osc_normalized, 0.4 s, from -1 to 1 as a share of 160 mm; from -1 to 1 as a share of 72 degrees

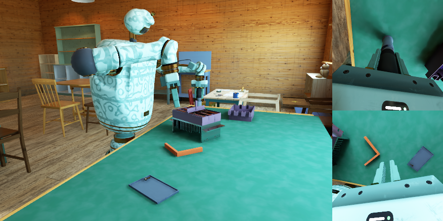R 452 -288 252, 16 8 -98, 43 -90 0, 14. L 290 550 127, 0 -2 -100, 100 1 0, 37. Base. Camera 800 -1144 445, -41 88 -23, 91 41 -1

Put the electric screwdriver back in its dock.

[0.000, 0.000, 0.000, 0.000, 0.000, 0.000, 0.75, 0.000, 0.001, -0.006, 0.000, 0.000, 0.000, -0.12, 0.000, 0.000, 0.000]
